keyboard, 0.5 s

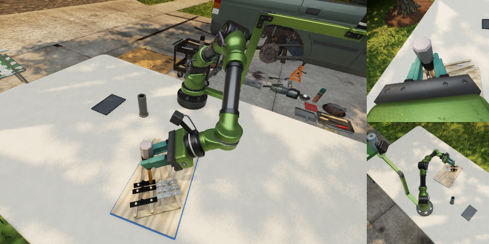R -64 388 253, -86 50 -1, -1 0 100, 29. Camera 562, 6 69 72, 100 -8 0

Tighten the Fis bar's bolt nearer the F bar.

> r12 x29
